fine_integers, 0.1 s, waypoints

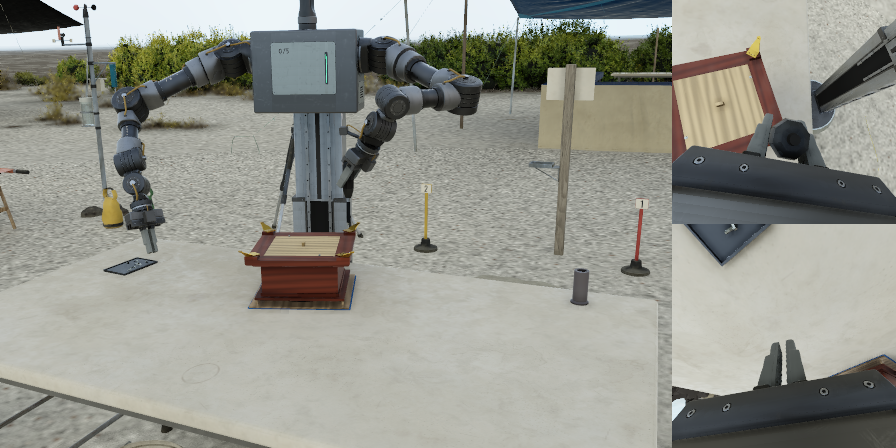R 472 -424 94, 31 30 -90, -79 61 -6, 8. L 409 178 303, -24 -53 -81, -91 42 -1, 31. Base. Camera 2355 507 698, -95 -18 -26, -18 98 -2
47223,-42386,9392,-12064,24273,1901,777,40900,17800,30252,13886,-21797,4532,3142,0,0,0

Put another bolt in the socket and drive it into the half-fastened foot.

45150,-47836,7392,-3609,29314,1953,877,40668,17962,29452,14011,-21747,4498,43,-2,-1,8
